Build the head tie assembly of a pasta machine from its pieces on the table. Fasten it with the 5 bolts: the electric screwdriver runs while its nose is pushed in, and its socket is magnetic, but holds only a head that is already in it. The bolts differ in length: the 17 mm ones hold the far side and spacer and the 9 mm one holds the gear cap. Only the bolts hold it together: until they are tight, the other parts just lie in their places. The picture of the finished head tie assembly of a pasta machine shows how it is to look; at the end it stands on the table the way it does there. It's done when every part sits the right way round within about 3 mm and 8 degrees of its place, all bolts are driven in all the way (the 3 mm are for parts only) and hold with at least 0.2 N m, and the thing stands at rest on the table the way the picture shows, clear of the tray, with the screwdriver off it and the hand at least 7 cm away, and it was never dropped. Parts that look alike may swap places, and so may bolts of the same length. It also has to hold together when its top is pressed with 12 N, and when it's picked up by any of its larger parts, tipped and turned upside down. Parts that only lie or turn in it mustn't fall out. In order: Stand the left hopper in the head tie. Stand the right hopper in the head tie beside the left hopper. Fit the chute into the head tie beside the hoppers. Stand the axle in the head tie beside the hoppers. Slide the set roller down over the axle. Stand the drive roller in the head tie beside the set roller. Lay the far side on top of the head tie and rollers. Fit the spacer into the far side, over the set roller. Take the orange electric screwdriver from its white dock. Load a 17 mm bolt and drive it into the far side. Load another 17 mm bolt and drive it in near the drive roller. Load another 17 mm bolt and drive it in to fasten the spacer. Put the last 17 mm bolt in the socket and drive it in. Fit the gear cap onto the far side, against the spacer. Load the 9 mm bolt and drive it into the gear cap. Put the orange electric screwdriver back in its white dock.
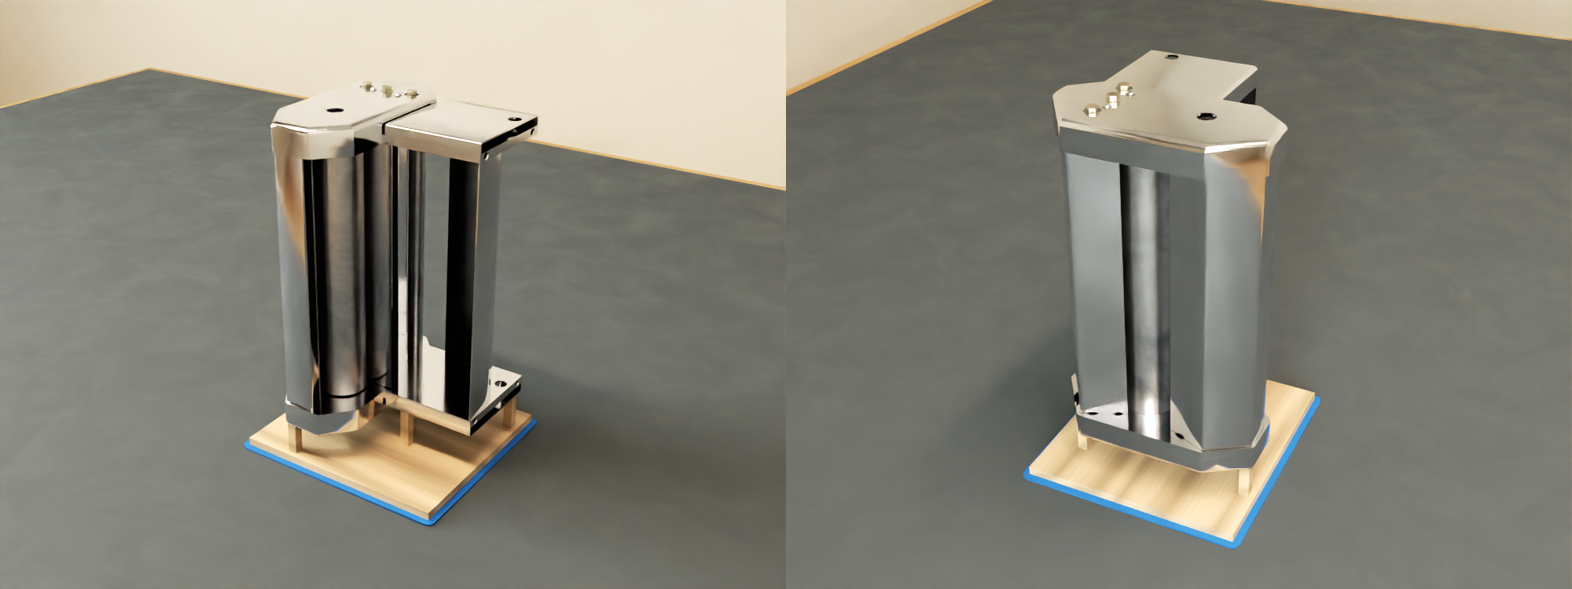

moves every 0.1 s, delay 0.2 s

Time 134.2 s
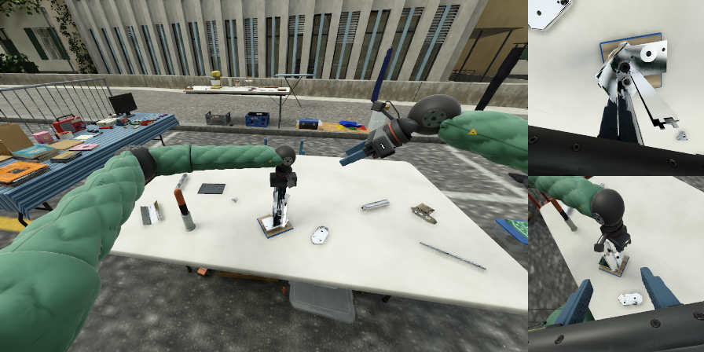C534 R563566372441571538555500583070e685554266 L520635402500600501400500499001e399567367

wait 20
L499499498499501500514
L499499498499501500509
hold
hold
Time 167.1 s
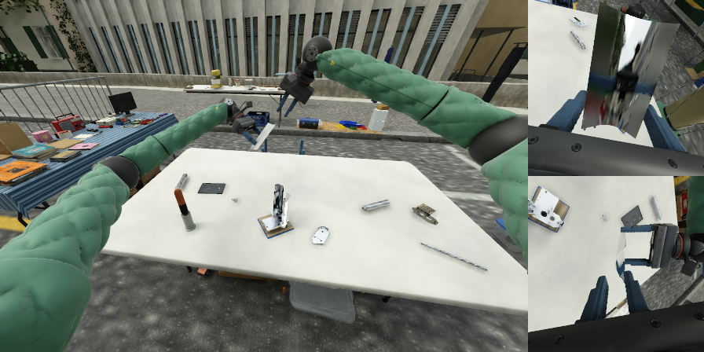C534 R518546426459587528417452529024e631536331 L498578436571553453449492414080e386573360

hold
hold
hold
hold
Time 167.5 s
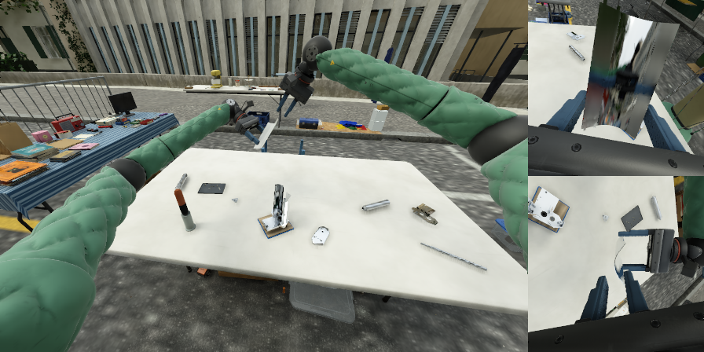C534 R518545426459587528417452529024e631536332 L501577436572550452445501417080e389575361

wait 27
R501499499
R497505502
R493514505500500501500
R491520507e489513508
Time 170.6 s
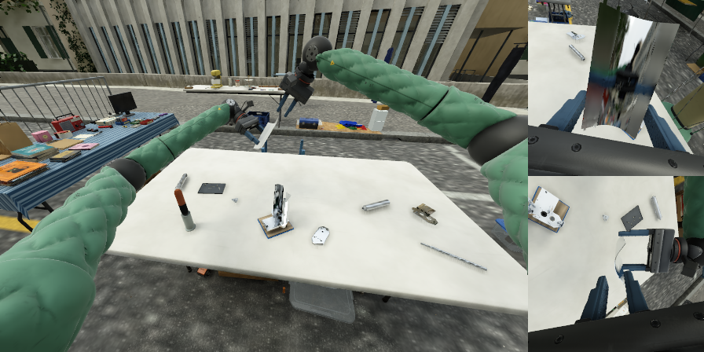C534 R518546426459587528417452529024e631536332 L500578436572550452445501417080e389575361

R491520507
R491518506501500500500
R492518505
R492518504
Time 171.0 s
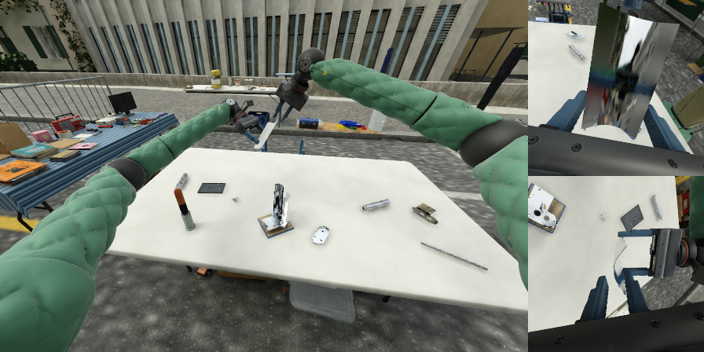C534 R514553430459587527418451529024e628539334 L500577436572550452445501417080e389575361

R491518504
R491516503
R493514502
R496510501
